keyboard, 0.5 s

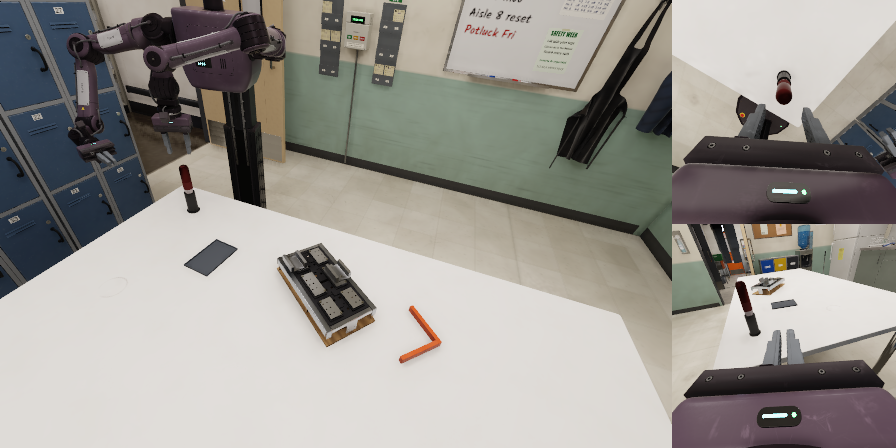R -798 588 1048, 81 16 -57, -58 0 -82, 7. L -511 495 1007, 0 100 -1, -99 0 -16, 52. Base. Camera 753, 5 61 79, 100 -9 0

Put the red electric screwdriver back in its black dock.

esc
